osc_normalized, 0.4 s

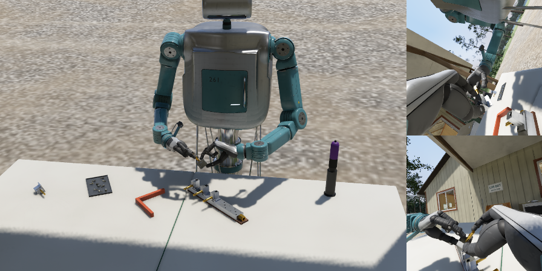R 384 -88 917, 24 87 -43, 89 -2 46, 19, tips 15 23 124, 16 71 125, 6 44 76. L 395 -39 904, 27 -74 -62, 28 68 -68, 13, tips 15 -28 124, 15 -67 125, 7 -45 63. Base. Camera 2077 272 1841, -89 -17 -43, -18 98 -2

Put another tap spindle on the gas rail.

[0.104, -0.387, -0.003, -0.466, 0.034, -0.147, 0.60, 0.000, 0.000, 0.000, 0.000, 0.000, 0.000, 0.000, 0.000, 0.000, 0.256, 0.232, -0.076, 0.333, 0.337, 0.296, 1.00, 0.000, 0.000, 0.000, 0.000, 0.000, 0.000, 0.000, 0.000, 0.000, 0.000, 0.000, 0.000]
